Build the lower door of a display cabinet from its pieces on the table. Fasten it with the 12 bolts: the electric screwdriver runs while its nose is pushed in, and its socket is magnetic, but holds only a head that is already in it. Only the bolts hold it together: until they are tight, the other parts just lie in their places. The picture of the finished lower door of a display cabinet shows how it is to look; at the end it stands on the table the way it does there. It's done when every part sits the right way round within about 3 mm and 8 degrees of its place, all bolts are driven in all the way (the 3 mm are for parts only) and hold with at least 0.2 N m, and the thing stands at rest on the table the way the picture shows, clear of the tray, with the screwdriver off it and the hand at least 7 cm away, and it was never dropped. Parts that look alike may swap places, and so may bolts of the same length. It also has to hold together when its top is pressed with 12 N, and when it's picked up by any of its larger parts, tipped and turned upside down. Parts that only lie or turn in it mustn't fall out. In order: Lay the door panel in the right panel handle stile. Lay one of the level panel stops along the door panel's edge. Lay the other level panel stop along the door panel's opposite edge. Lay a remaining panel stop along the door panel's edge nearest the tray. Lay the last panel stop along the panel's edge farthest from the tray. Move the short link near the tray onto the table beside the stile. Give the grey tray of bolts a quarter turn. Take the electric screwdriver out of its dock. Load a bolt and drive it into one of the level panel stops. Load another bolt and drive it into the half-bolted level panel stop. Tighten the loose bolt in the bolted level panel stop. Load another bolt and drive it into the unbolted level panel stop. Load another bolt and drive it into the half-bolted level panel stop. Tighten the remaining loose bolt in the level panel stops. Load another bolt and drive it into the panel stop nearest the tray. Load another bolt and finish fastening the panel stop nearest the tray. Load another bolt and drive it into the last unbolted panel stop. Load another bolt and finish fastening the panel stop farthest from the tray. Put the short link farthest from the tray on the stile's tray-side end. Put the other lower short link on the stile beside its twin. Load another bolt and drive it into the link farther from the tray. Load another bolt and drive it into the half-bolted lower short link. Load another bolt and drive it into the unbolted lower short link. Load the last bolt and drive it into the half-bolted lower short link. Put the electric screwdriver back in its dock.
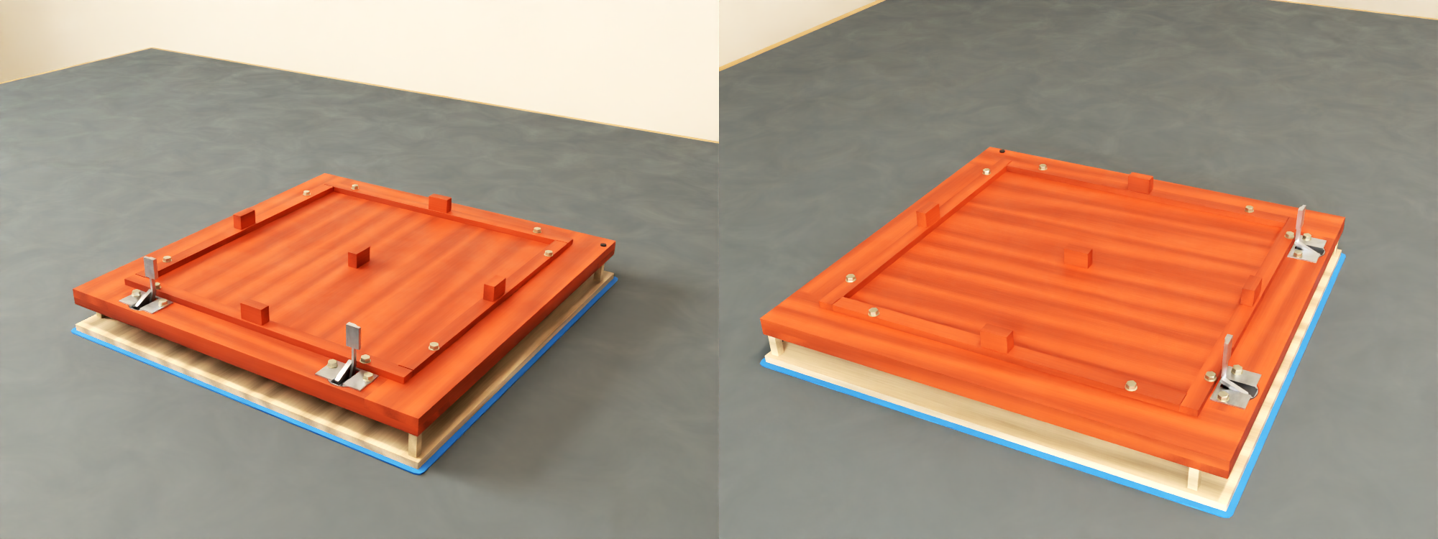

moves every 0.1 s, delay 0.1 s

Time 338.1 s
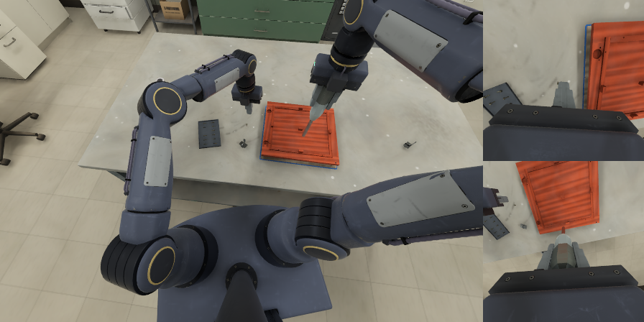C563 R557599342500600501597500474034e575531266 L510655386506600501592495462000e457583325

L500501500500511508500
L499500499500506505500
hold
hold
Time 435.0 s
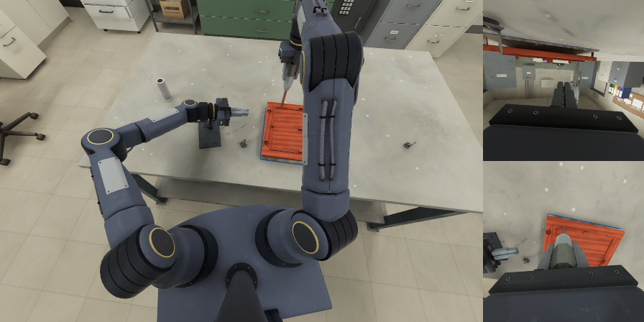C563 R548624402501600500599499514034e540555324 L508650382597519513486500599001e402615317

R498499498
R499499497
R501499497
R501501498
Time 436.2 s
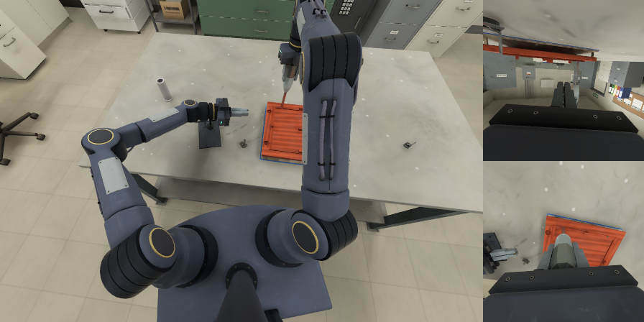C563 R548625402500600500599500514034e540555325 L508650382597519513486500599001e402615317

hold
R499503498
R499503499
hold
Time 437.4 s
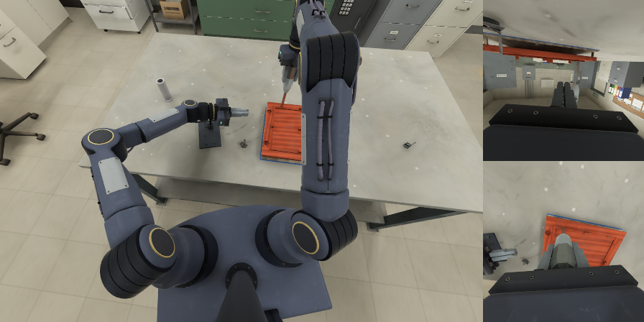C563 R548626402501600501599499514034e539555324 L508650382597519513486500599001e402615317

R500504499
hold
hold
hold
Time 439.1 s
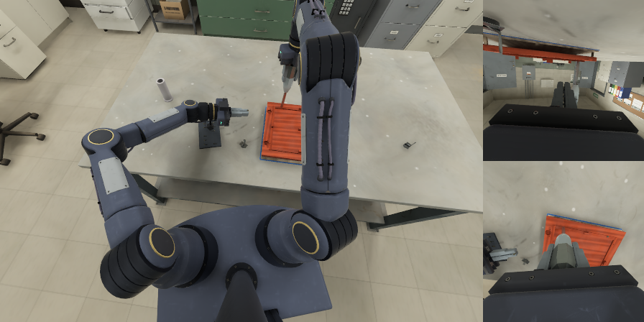C563 R548625402501600500599499514034e539555324 L508650382597519513486500599001e402615317

hold
hold
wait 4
R500496498
R501487498
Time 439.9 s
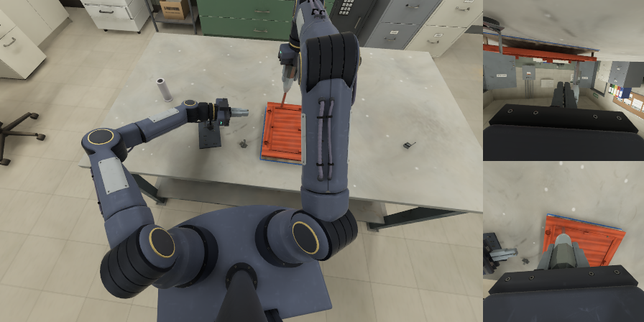C563 R548625402501600500599499514034e539555324 L508650382597519513486500599001e402615317

R501475498
R500463498
R497461498
R493461496
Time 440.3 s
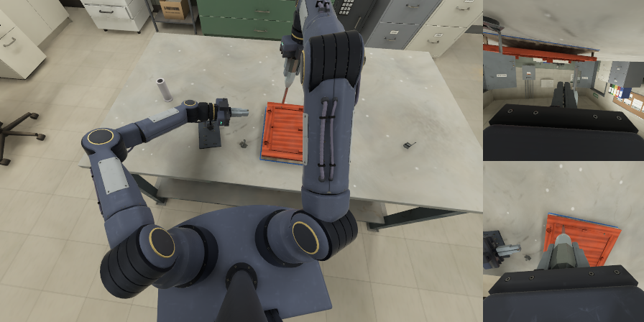C563 R548615401501600500599499514034e541553323 L508650382597519513486500599001e402615317

R484465492
R472475486
R463486482
R458492480
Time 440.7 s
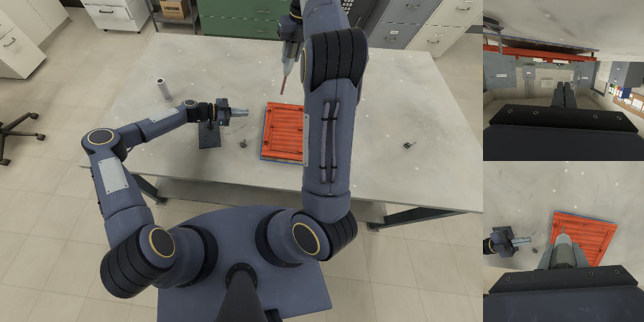C563 R539603397501600500599499514034e537549318 L508650382597519513486500599001e402615317

R456495478
R454495477e479491482
R455496477
R459496479
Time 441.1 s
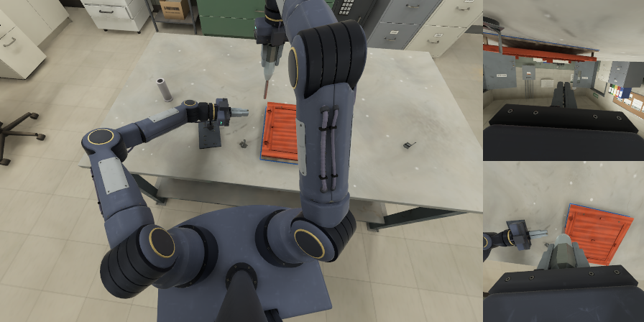C563 R520601388501600500599499514034e528544309 L508650382597519513486500599001e402615317

R466496483
R476497487
R485498492
R495498496
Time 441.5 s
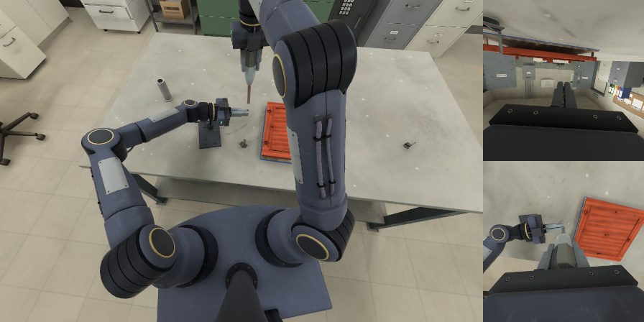C563 R506600382501600500599499514034e525543306 L508650382597519513486500599001e402615317

hold
R501498499
hold
hold
hold
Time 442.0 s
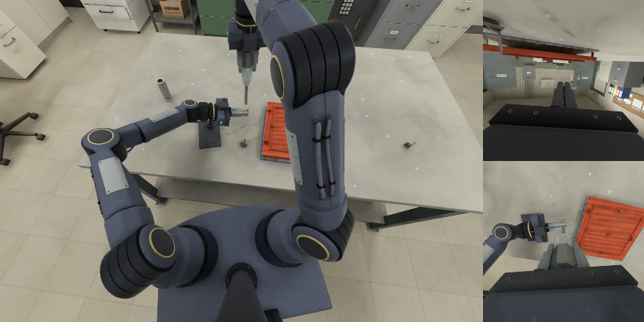C563 R506600382501600500599499514034e524543306 L508650382597519513486500599001e402615317

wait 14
R503505498
R506514498
R506517498
R504514498
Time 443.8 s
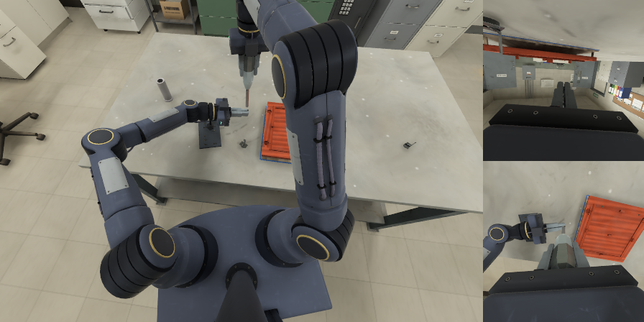C563 R508605382501600500599499514034e525542305 L508650382597519513486500599001e402615317

R501509498
R501504498 L500498499
R501501499
R502500500
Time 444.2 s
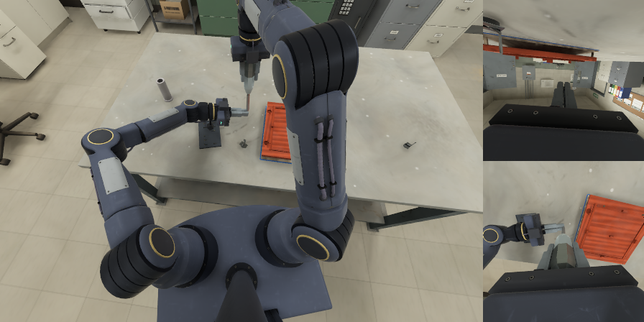C563 R508608382500600500599500514034e525542305 L508650382597519513486500599001e402615317

L501498499500500499500
R500501500
R499501499
R500502499 L500499499
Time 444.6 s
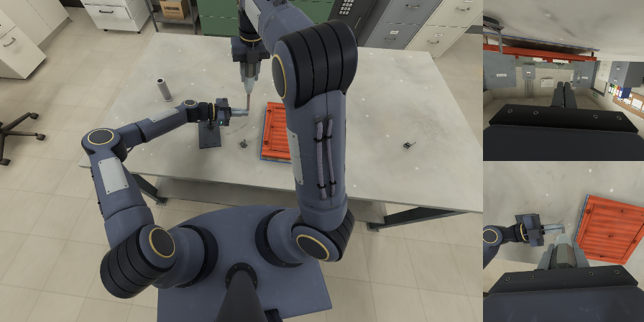C563 R508609382501600500599499514034e525542306 L508650382597519513486501599001e402615317

R500503498
R500504498
L501497499501500497500e499511499
R501503499e497503502 L502497499501500493500
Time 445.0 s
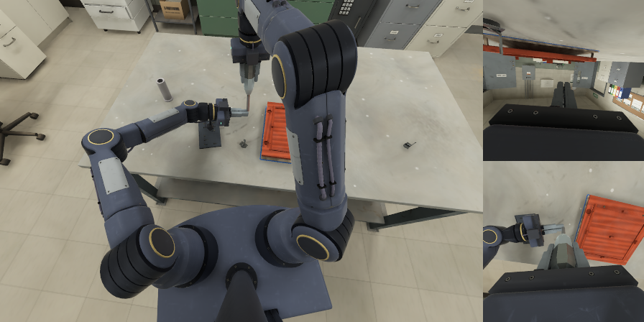C563 R508609382501600500599499514034e525542305 L508649382597518514486500599001e402616317

L502496499501500491500
L502495499502500491500
R500503498 L502498498502500491500
L501497499501500492500
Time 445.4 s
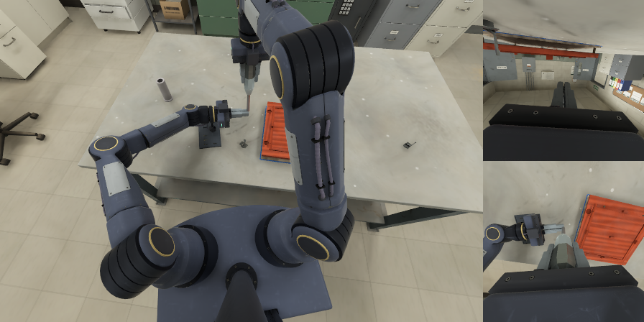C563 R508610382501600500599499514034e524543305 L509650382599506514486500599001e402625315

R500502499 L501497499501500494500
hold
R501501499 L501498499500500499500
R501499499
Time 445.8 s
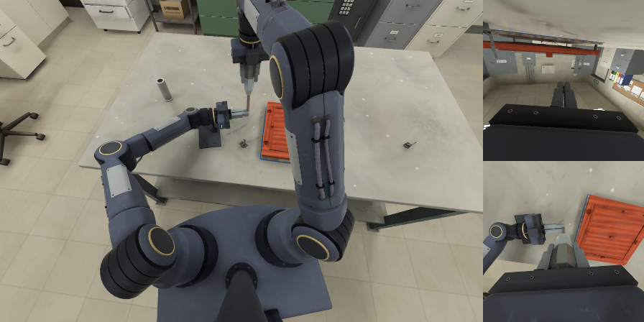C563 R508610382501600500599499514034e524543305 L509650382599502514486500599002e403628315

R501498498 L500497499
R500498498
R500498498
R501499499
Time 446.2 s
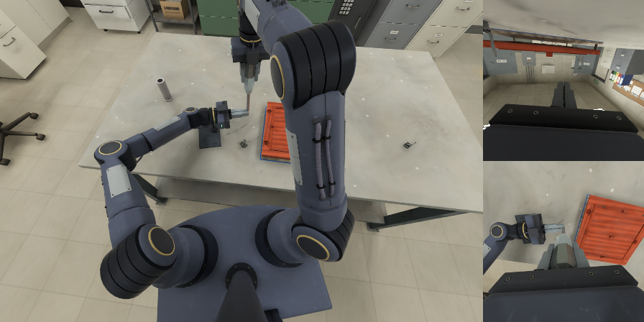C563 R508609382501600500599499514034e524542305 L509649382599501514486500599001e403628315

hold
hold
hold
hold
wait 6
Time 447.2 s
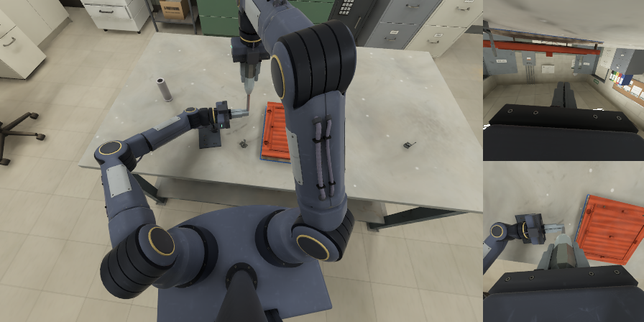C563 R508609382500600500599500514034e525542305 L509649382599501514486500599001e403628315

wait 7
R500498499 L500499499500500500514
L500499499500500500506
hold
hold
hold
hold
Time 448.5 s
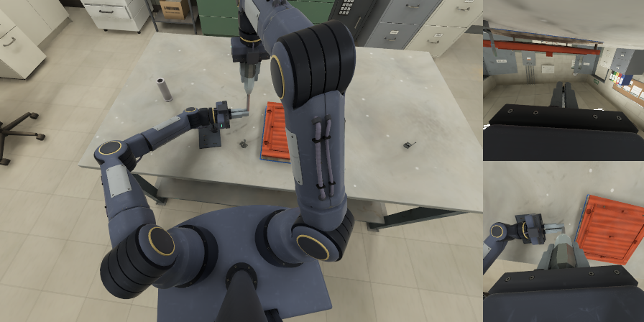C563 R508609382501600500599499514034e524542305 L509649382599501514486501599004e403628315

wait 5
R501496499
R501493498
R501490499
R502488499
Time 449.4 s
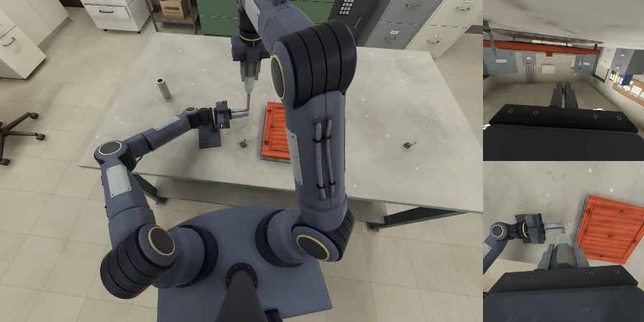C563 R508607382501600500599499514034e525542305 L509649382599501514486501599004e403628315

R506489499
R510490500
R512493501
R511496500
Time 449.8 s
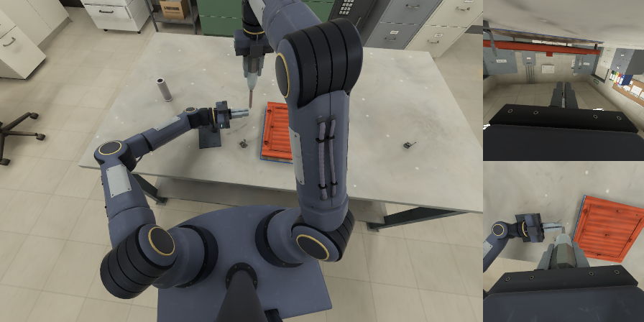C563 R512604382501600500599499514034e527542305 L509649382599501514486501599004e403628315

R506498499
hold
hold
hold
hold
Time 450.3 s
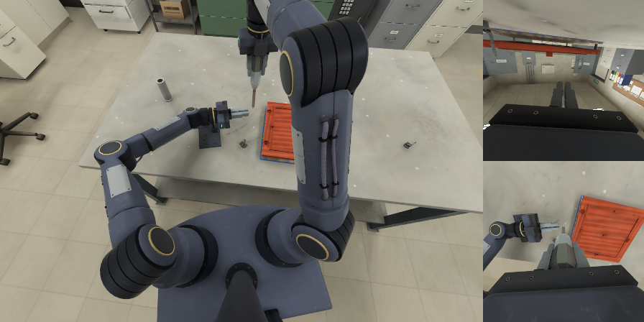C563 R513604382501600500599499514034e527541305 L509649382599501514486501599004e403628315

hold
hold
hold
hold
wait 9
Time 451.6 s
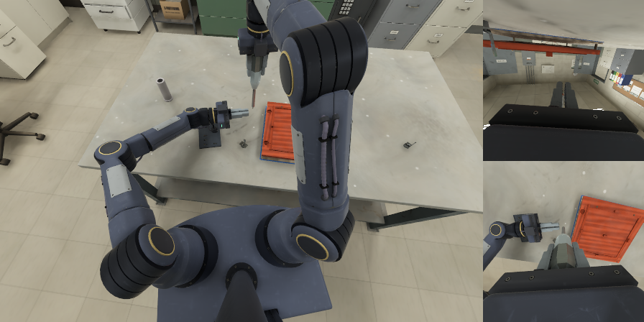C563 R513604382501600500599499514034e527541305 L509649382599501514486501599004e403628315

hold
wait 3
R502499497 L498500498
R507500489 L490500497500500502500
R514500480 L482502496500500507500
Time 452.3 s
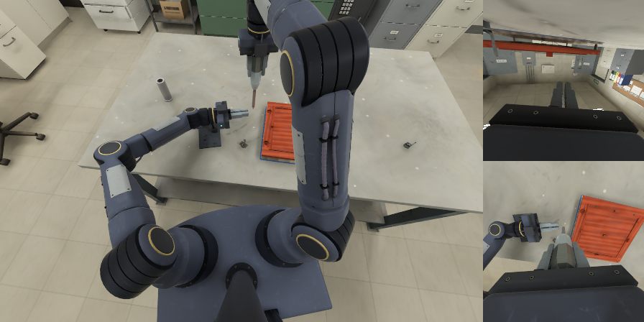C563 R514604381501600500599499514034e528540303 L507650381599502514486501599004e401627314

R520500471 L480505495499500518500
R524502465 L479508495497501527504e494440501
R527503461e523482468 L478509494497501531500
R528503460 L476511494497500532500
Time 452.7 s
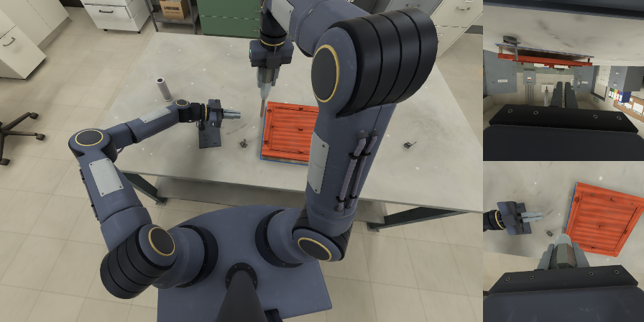C563 R524606367501600501599499514034e538532290 L497653380592536512487499599007e398604314

R528502460 L474509494497501532500
R528503461 L473510495497501533500
R526502463 L473508495497501533500
R522504468 L472508494496501533500
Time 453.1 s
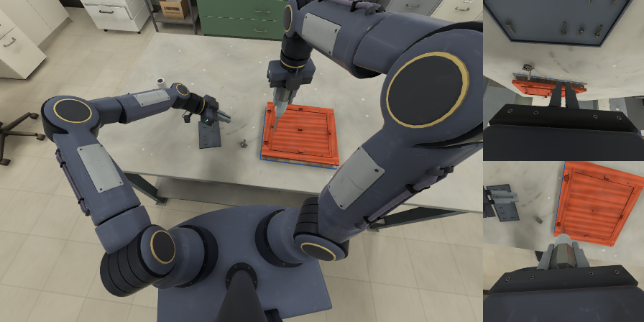C563 R537609349501600500599499514034e553528277 L484659377560580508489498599007e410577313

R514510478 L471507494496502534500e544464500
R506515489500500500500 L471506494496502533505
R501516495 L471506494496501532500
R500513497 L474505494496501529500
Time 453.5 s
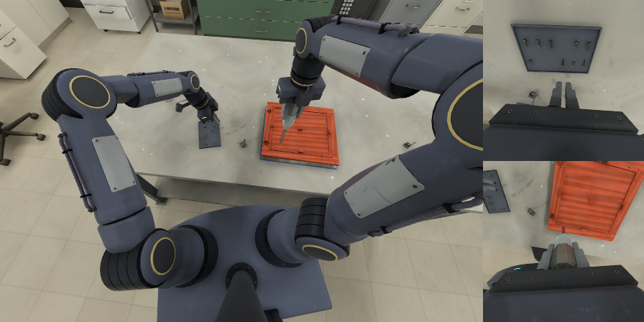C563 R540616344501600500599499514034e559528273 L471661375517599503492499600007e429563313

R500506499 L481508495497501522500
L488512496498501514500
L494516497499501507500
L498515498
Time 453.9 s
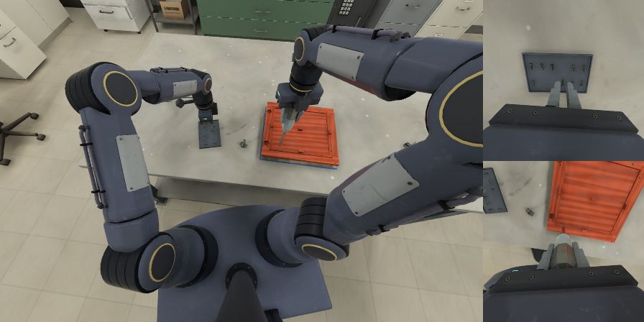C563 R540617344500600500599500514034e558528274 L466666374499600500493500600012e438563315

L500509498
L500503499500500500503
hold
L500499499
hold
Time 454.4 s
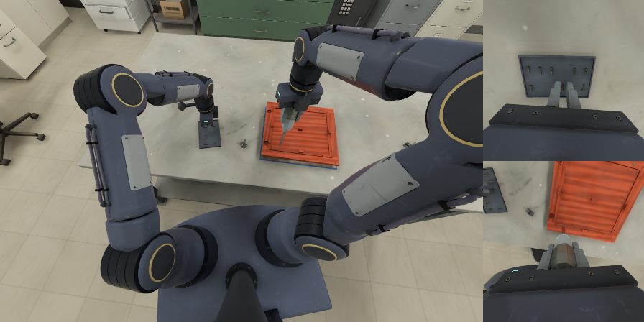C563 R540617344500600500599499514034e558528274 L466668374499600500493500600012e439564316

L500499499500500500503
L500499499500500500494
hold
hold
